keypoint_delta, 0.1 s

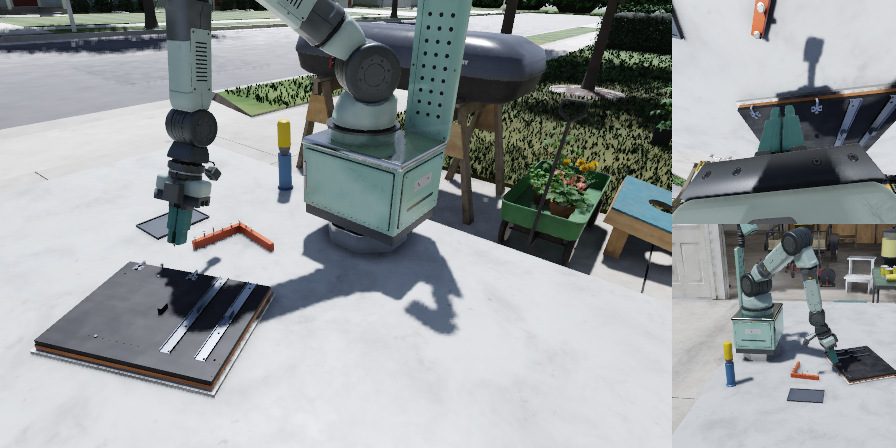R -307 447 737, -16 94 -30, 97 9 -23, 6. Camera 527, 1 48 88, 100 -3 0

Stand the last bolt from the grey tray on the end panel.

R500520498504490468513487466
